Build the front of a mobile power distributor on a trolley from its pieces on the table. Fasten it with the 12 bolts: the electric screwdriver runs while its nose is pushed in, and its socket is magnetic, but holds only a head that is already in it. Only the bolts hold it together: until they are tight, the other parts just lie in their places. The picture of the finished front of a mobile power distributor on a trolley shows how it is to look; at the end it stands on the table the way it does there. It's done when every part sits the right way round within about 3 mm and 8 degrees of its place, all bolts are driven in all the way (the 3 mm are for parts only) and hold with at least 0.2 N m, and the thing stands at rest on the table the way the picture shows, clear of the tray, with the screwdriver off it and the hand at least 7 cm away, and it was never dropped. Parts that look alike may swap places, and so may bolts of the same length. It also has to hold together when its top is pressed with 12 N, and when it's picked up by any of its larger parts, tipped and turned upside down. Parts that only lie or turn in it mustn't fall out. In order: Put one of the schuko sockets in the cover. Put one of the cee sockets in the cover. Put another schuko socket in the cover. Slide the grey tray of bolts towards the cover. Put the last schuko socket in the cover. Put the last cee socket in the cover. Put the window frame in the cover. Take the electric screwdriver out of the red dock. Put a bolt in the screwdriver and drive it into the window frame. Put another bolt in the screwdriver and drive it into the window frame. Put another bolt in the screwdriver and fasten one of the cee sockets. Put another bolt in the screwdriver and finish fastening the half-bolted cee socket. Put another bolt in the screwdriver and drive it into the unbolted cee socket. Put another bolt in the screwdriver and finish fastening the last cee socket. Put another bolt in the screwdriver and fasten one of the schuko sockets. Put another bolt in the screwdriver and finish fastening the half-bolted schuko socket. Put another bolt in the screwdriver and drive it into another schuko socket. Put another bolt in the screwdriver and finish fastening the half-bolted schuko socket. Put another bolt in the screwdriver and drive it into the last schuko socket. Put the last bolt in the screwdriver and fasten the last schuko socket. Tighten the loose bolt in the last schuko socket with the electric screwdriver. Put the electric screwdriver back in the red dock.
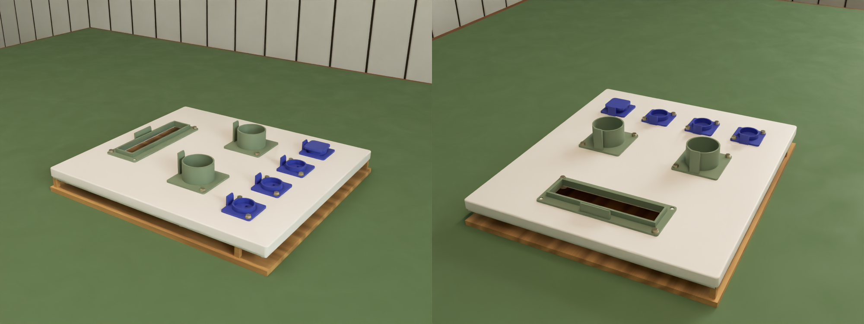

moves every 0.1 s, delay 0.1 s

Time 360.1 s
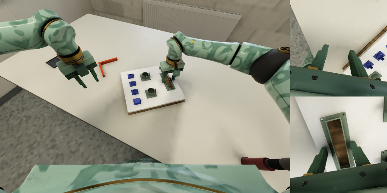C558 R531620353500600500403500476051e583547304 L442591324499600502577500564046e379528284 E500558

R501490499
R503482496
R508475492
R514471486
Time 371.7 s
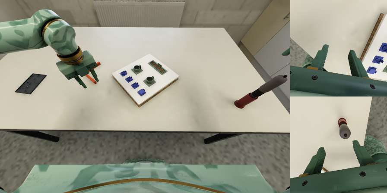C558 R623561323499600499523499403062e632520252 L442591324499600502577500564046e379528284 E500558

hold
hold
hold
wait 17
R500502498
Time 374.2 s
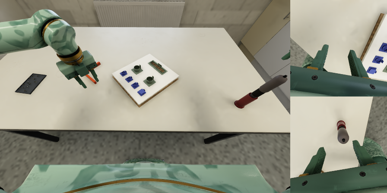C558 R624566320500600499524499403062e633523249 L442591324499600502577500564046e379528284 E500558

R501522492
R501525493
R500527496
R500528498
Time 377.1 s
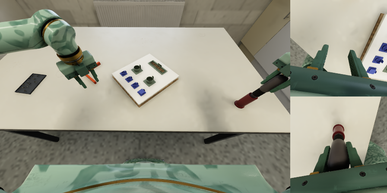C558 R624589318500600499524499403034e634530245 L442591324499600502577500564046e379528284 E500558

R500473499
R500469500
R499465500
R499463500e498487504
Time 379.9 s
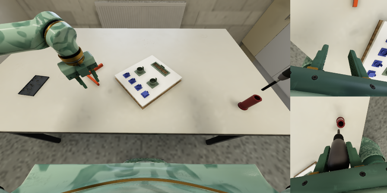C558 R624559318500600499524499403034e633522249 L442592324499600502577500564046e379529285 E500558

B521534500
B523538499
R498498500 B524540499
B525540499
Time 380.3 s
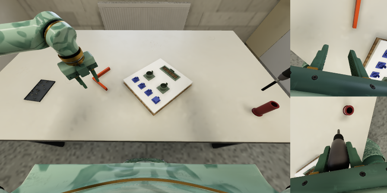C558 R624559318500600499524499403034e633522249 L442592324499600502577500564046e379529284 E500558

B525540499
B523538499
B521535499
B519531500
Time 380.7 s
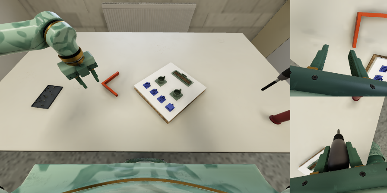C558 R624558318500600499524499403034e633522249 L442592324499600502577500564046e379529284 E500558

B516525500
B512520500
B508513500
B504506500
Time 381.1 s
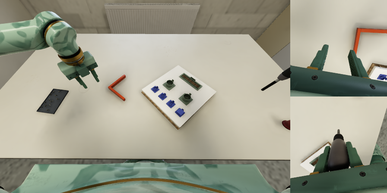C558 R624558318500600499524499403034e633522249 L442592324499600502577500564046e379529284 E500558

hold
hold
hold
hold
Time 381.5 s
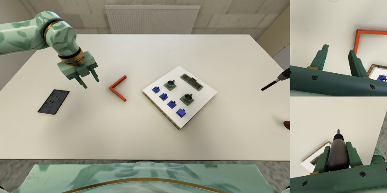C558 R624559318500600499524499403034e633522249 L442592324499600502577500564046e379529284 E500558

hold
hold
hold
hold
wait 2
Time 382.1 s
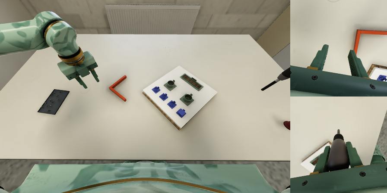C558 R624559318500600499524499403034e633522249 L442592324499600502577500564046e379529284 E500558

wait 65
R497498499 L497500500500500500540
R487498498500498500500 L488502500500500500540
R474498497500495500500 L477504501500500500539
R461497496500493500500 L466506502
R454497496500492500500 L458508503
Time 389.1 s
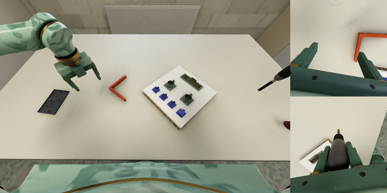C558 R616558318500600499529499404034e633522251 L435593325499600502577500564090e375530279 E500558

R449498497500491501500 L453508504
R447498498500490501500 L451508504
R446498501500490501500 L450509503
R445498504500490501500 L449509503
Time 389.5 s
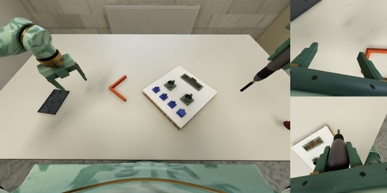C558 R594558317500600499542499409034e630519258 L414597327499600501577500564090e368532269 E500558

R445499506500490500500 L448508504
R446499508500490500500 L448507504
R446498507500491501500 L449506504
R445498505500491501500 L450505504
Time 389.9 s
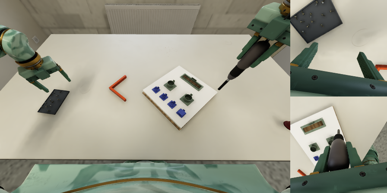C558 R571558320501600499555499416034e621514273 L392601329499600501577500564090e365533263 E500558

R445498501500491501500e472489532 L454506503
R445498498500491501500 L458508503
R445497494501491501500 L466508503
R445498491500491501500 L476507503
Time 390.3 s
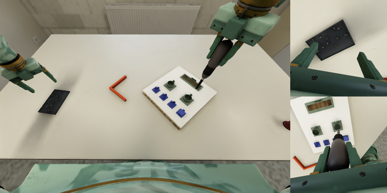C558 R547559321500600499565499424034e608511287 L373605331499600501577500564090e365535262 E500558

R446498488500491501500 L488504502
R447499485500491501500
R450499483500491500500
R455499483500491500500
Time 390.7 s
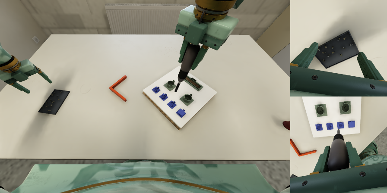C558 R524559315500600499575499434034e592509297 L368606331499600501577500564090e365535263 E500558

R463498485500492501500
R473498489500494501500
R486498494
hold
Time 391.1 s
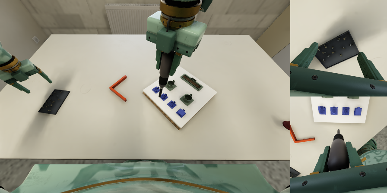C558 R510559309500600499581499442034e582508301 L368606331498600501577500564090e365535263 E500558

hold
R500499500 L500499499
hold
hold
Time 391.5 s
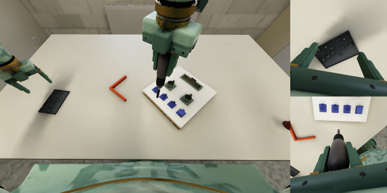C558 R509559309500600499581499442034e582509301 L368606331498600501577500564090e365535263 E500558

hold
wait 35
L501499499500499500460
L506498497500492500460
L512497495500482500460
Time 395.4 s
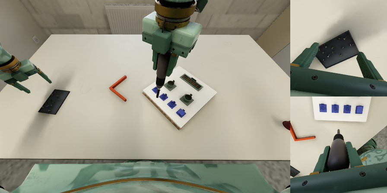C558 R509559309500600499581499442034e582509301 L368606331498600501576500565057e365535262 E500558

L518498492500472500460
L522501490500464500500
L525508489500460500500
L525517490500460500500
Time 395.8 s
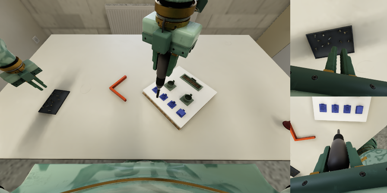C558 R509559309500600499581499442034e582509301 L377606330498600501540500592009e364536259 E500558

L522525491500466500500
L517528492500473499500e501505504
L510525495500483499500
R500498499 L505519498500491500500
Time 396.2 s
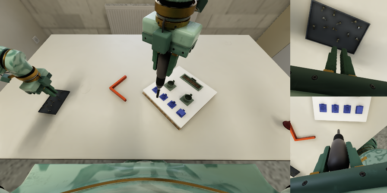C558 R510558309500600499581499442034e582508301 L385616328498600500494500600009e364538260 E500558

L502511498
L501504498
hold
hold
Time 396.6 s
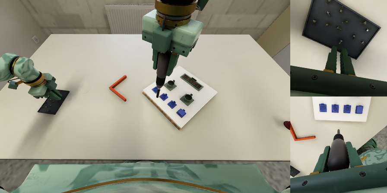C558 R509558309500600499581499442034e582508301 L386621328497600500490500599009e364539261 E500558

L500499500
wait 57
L500500499500501500500
L498502499500504500500
L497505499500507500500
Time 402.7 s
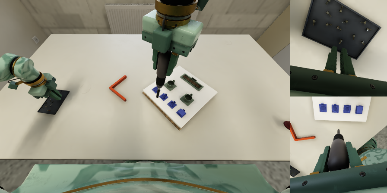C558 R509558309500600499581499442034e582508301 L386621328498600500491500600009e364539261 E500558

L496507499500509499500
L497507499500508499500
L498506499500506500500
L499506499
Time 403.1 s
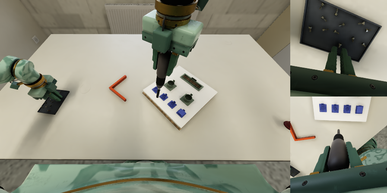C558 R509558309500600499581499442034e582508301 L385624327498600500503500600009e365540261 E500558

L499504499
L500502499
hold
hold
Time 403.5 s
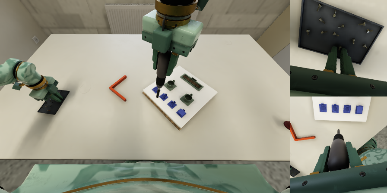C558 R509558309500600499581499442034e582508301 L385626327498600500504501600009e365540261 E500558

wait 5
L500500500500501500503
L500500500500501500503
L500499499500500500496
L500499499
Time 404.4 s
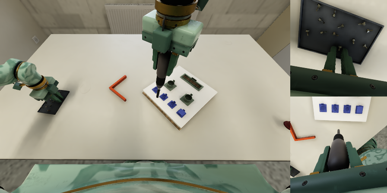C558 R509558309500600499581499442034e582508301 L385626327498600500505501600003e365540261 E500558

hold
L499499500
L498500500
L498500500
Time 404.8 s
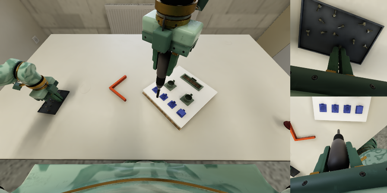C558 R509558309500600499581499442034e582508301 L384626327498600499505501600003e365540261 E500558

L499500499501501500500
hold
L500499499500500500500
hold
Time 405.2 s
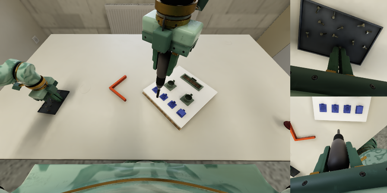C558 R509558309500600499581499442034e582508301 L384626327498600500506500600003e365540261 E500558

L500500500500500500495
hold
hold
hold
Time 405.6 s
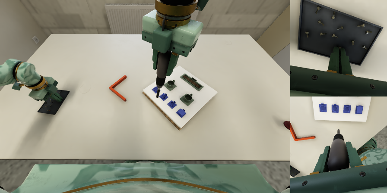C558 R509558309500600499581499442034e582508301 L384626327498600500506500600001e365540261 E500558

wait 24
L501498499
L504490499499503499500
L507481499499508497500
L514473498498515495500
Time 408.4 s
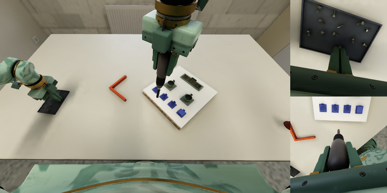C558 R509558309500600499581499442034e582508301 L385622326500600499511501599001e364539260 E500558

L521468496497521493500
L528464495496528490500
L533463494496534487500
L536467494498537484500
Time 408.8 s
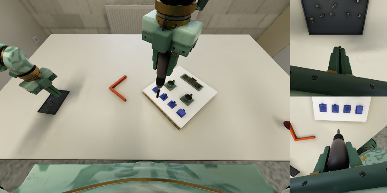C558 R509558309500600499581499442034e582508301 L396607323512599492549501587001e364536261 E500558

L538474493499539482500
L538482493501539481500
L539488493503539480500
L539493493504538478500e507500514
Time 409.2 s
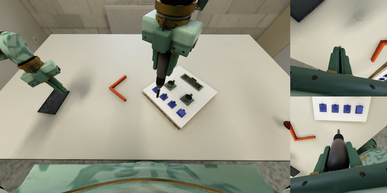C558 R509558309500600499581499442034e582508301 L411597318531593481587481546001e366535265 E500558

L539496493506537477500
L539497495508535475500
L539498497510534474500
L538498499512533473500
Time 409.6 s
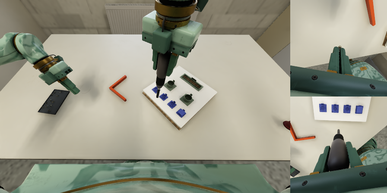C558 R509558309500600499581499442034e582508301 L426596315549582469585447494001e370537272 E500558

L538498499514531472500
L539497499515530471500
R499498499 L539496498516528471500
R495494499 L539496497517526470500
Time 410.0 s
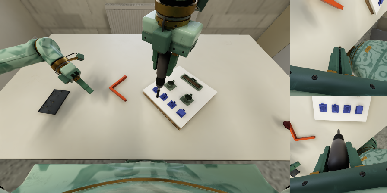C558 R509558309500600499581499442034e582508301 L440596314563565459543426449001e375543279 E500558

R489491499 L539498496519524468500
R479490499 L539499494520522467500e514518512
R470491499 L539501493521520467500
R461494498501500500500 L538503491522518467500
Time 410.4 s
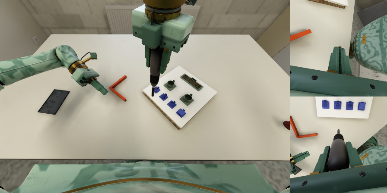C558 R501555309500600499581499442034e573505303 L456598313574545451486438423001e382551285 E500558

R455498498 L536506489522516467500
R457502498 L533507488522513468500
R464505499 L530508488520511470500
R474507499 L524507489517508475500
